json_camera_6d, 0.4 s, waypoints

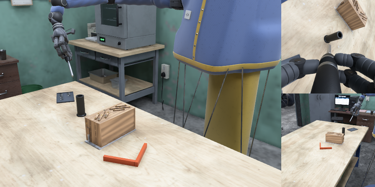R -394 -189 1436, 32 90 -29, -16 -26 -95, 16, tips 0 -24 159, 15 18 159, -15 11 160. Base. Camera 593, 0 -93 -37
{"arm": {"position": [-0.394, -0.189, 1.436], "rotation": [0.935, -0.350, -0.060, -0.157, -0.256, -0.954], "gripper": 0.016, "thumb": [0.000, -0.024, 0.159], "index": [0.015, 0.018, 0.159], "middle": [-0.015, 0.011, 0.160]}, "base": [0.000, 0.000, 0.000]}

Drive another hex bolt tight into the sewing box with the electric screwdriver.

{"arm": {"position": [-0.308, -0.160, 1.302], "rotation": [0.969, -0.227, -0.098, -0.110, -0.044, -0.993], "gripper": 0.002, "thumb": [0.000, -0.012, 0.153], "index": [0.015, 0.004, 0.151], "middle": [-0.015, 0.005, 0.156]}, "base": [0.000, 0.000, 0.000]}
